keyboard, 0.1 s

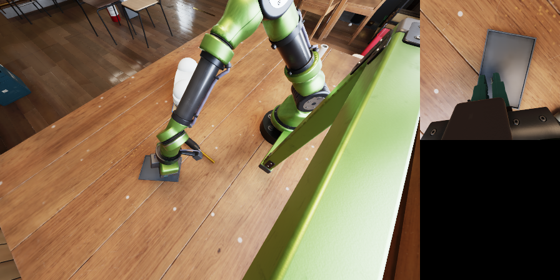R -164 488 137, -35 93 -12, -31 0 95, 13. Camera 527, 0 88 47, 100 0 0

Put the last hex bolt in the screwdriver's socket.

> a2 f6
